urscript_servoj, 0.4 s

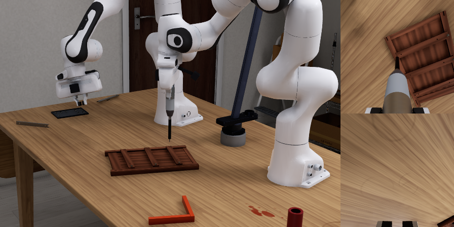R joints 13 7 -39 150 37 40 -99, 417 -507 102, -1 35 -94, -66 70 27, 11. L joints -46 18 109 140 -23 49 35, 273 -52 237, -1 1 -100, 71 71 0, 32. Camera 1359 1529 774, -54 -78 -31, -83 56 2
servoj([0.2251, 0.1294, -0.6737, 2.6236, 0.6444, 0.6940, -1.7321]) # right
rq_move(221) # right
servoj([-0.8031, 0.3157, 1.9015, 2.4483, -0.4003, 0.8553, 0.6047]) # left
rq_move(152) # left

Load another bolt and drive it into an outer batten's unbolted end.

servoj([0.1296, 0.2192, -0.6855, 2.6307, 0.5677, 0.4995, -2.2114]) # right
servoj([-0.8048, 0.3174, 1.9039, 2.4468, -0.4010, 0.8587, 0.6053]) # left
rq_move(254) # left
